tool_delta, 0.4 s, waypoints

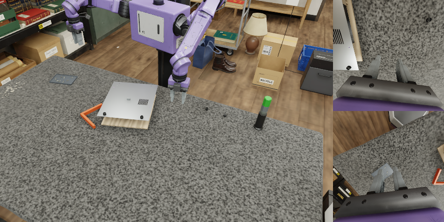R -519 688 1434, 0 100 -1, 80 0 -59, 27. L 67 771 990, -1 100 0, 96 1 -28, 44. Base. Camera 919, 1 65 76, 100 -1 0

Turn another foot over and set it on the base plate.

R500500500500500500500 L557649514499500477500 B500500500
